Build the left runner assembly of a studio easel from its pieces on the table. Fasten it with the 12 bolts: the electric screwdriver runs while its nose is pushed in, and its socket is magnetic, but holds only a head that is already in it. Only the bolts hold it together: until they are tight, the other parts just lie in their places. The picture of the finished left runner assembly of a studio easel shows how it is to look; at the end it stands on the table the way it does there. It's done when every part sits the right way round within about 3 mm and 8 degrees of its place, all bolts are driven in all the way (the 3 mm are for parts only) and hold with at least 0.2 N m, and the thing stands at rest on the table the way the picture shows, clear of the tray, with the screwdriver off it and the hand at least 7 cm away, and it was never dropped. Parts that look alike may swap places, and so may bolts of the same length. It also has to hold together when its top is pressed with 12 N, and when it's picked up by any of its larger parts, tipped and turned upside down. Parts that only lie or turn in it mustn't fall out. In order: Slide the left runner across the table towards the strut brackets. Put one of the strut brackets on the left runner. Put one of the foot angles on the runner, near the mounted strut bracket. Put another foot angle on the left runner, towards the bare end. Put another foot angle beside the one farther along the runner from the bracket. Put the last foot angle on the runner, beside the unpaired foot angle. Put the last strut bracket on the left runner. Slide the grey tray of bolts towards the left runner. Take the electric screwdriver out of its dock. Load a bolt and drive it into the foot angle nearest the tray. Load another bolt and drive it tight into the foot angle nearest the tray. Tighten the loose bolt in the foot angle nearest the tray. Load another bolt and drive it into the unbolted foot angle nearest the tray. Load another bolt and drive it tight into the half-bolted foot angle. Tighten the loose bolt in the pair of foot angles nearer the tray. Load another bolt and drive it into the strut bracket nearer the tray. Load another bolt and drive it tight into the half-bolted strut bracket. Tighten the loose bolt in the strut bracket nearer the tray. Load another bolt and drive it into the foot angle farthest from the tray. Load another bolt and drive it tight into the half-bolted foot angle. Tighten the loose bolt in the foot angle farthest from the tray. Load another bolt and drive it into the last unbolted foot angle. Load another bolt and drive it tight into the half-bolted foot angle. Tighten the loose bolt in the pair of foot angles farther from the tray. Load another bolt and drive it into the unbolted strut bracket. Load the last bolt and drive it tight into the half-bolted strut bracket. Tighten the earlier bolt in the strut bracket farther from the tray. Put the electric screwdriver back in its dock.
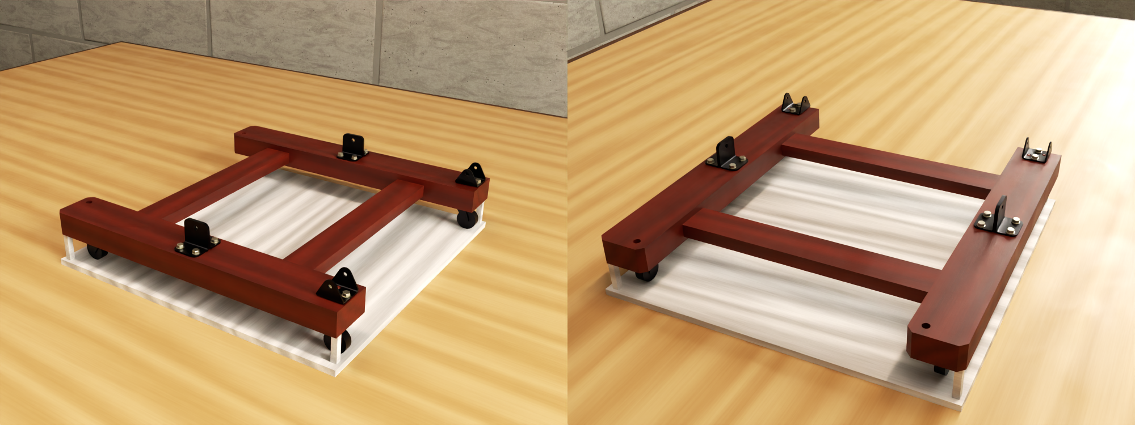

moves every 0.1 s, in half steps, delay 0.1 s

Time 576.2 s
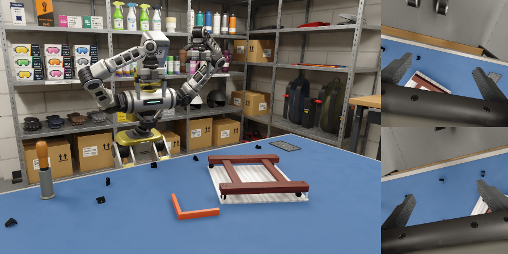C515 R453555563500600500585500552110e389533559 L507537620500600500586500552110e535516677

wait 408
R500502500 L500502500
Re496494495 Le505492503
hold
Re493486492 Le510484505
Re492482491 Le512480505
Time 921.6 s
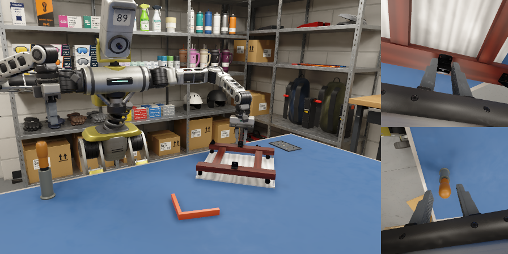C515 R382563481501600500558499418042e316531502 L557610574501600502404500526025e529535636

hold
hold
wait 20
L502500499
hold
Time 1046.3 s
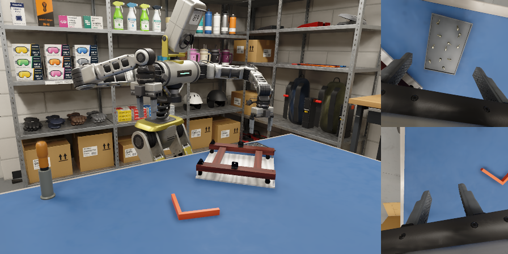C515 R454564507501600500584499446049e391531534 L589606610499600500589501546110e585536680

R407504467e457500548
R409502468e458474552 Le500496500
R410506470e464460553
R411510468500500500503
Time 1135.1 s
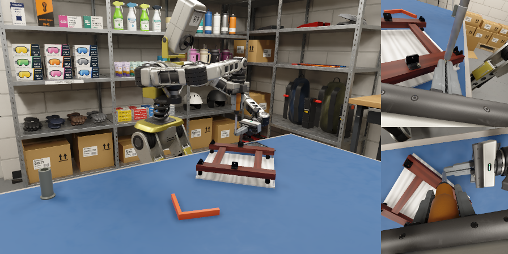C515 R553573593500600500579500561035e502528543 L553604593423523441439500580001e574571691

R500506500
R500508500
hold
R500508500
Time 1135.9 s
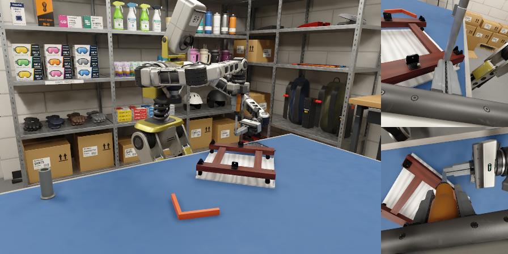C515 R554574593501600500579499561035e502528543 L553604593422523441439500580001e574571691

R499506498
R500502500
R500498500
R500496500
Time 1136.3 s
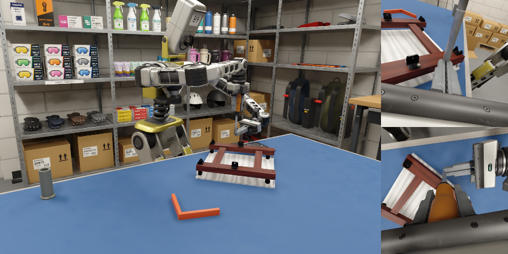C515 R554574593500600500579500561035e502528543 L553604593422523441439500580001e574571691

hold
hold
hold
hold
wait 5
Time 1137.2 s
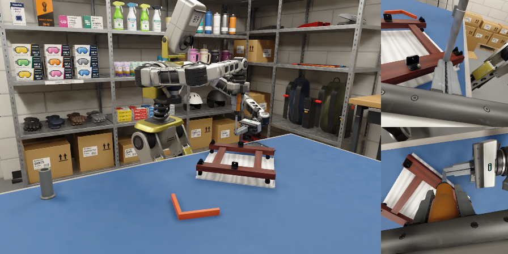C515 R554573593500600500579499561035e502528543 L553604593422522441439500580001e574571691

hold
hold
hold
L500500500498500501500
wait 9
L498500501500500500515
L498500501500500500508
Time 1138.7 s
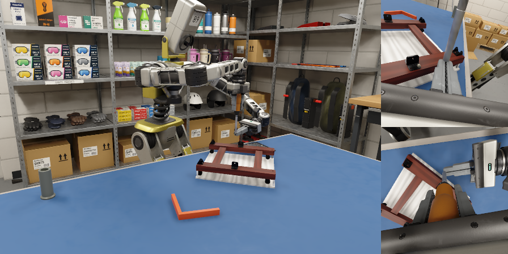C515 R554573593500600500579499561035e502528543 L553604593422521441439500580001e574571691

hold
L500500500
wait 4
R500496500
R500494500
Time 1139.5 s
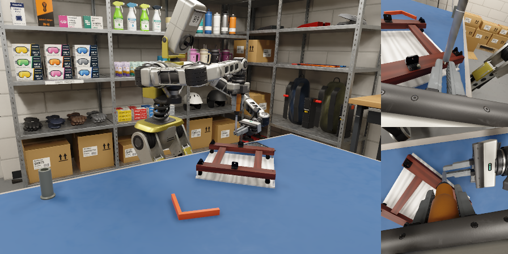C515 R554573593500600500579500561035e502528543 L553604593422521441439500580009e573571691

R498490501
R498484501
R498480501
R500480500
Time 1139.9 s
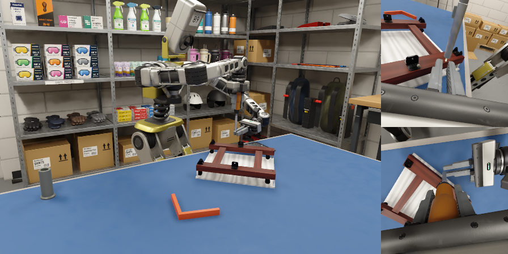C515 R553571593500600500579500561035e502527543 L553604593422521441439500580009e573571691

R500484500
R500490500
R500494500
hold
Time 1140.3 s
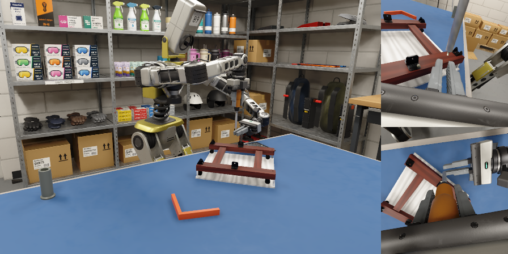C515 R553568593500600500579500561035e502525543 L553604593422521441439500580009e573571691

hold
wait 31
L505498503
L514496509
L528492520
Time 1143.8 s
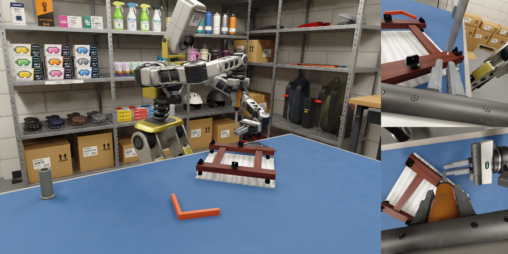C515 R553568593500600500579500561035e502525544 L554604594422521441439500580009e574571691

L545488533
L555486542502504499500
L558488545505512493500
L548494540507522486500
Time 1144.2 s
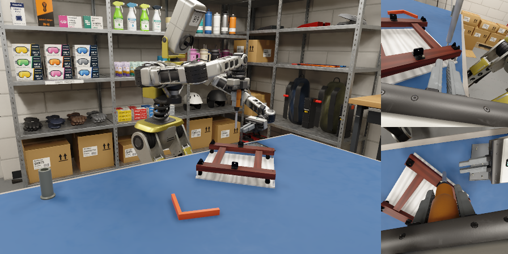C515 R553568593500600500579500561035e502525544 L565601602421523443441500581009e574568694

L535504531510538475500
L524512521514552467500
L516518515514560458500e524462415
L513520512512564453500
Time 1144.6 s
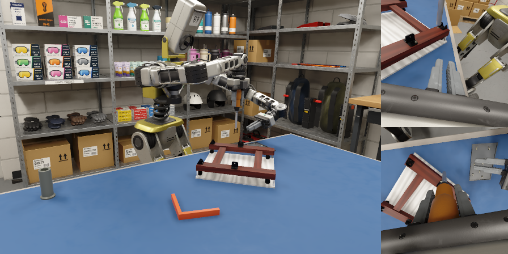C515 R553568593500600500579500561035e502525544 L572602608415543471469503595009e579563684

L515520511506566452500
R502500496 L519522510500566452500
R505502488 L522520507495566451500
R512506477 L521518503489566454500
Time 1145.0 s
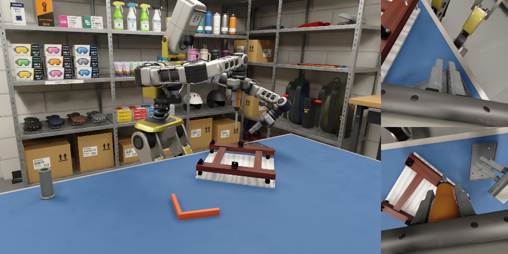C515 R554568592500600500579500561035e502525543 L576607610432573512520503598009e581556669

R519512464 L523518502482566458500e506474492
R526516451 L526518499476564460500
R529522442 L526516496471564461500
R528524447 L523514490468566467500
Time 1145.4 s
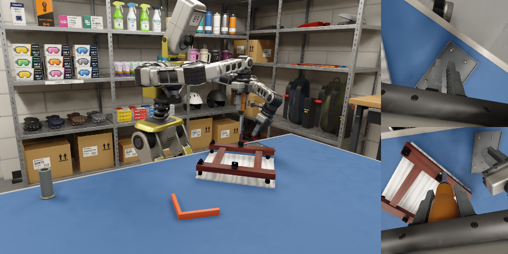C515 R558572583500600500579500561035e500527542 L581611610469592524565502576009e583550666

R521524460 L523514490468568475500
R513518475 L521514490469572482500
R505510488 L519514491473574487500e502494536
R502504496 L516512491478576493500
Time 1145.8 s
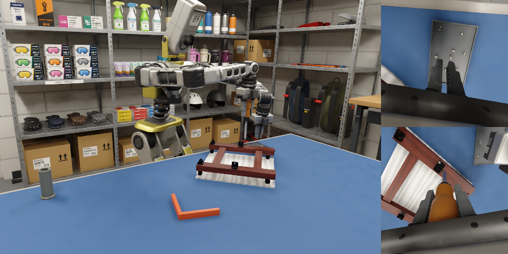C515 R562577576500600500579500561035e500530540 L586614608496600508595502530009e583549674

L513510491487578498500
L513512494494578500500
L513512494497578500500
L514512495497578500500
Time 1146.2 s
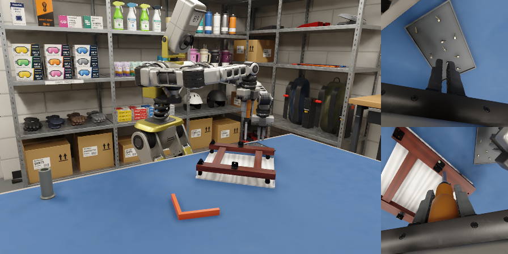C515 R562577575501600500579499561035e499530540 L590617606500600500596500471009e583549677

L514514495500578500500
L513514497500576500500e502494490
L510510496500568500500
L510506496500554500500
